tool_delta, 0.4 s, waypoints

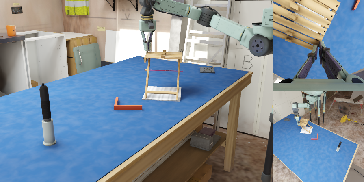R 57 295 1635, 1 100 2, -97 1 -25, 5. Base. Camera 529, 0 32 95, 100 1 0

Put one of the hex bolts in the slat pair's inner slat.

R501500501500500500495 B500500500
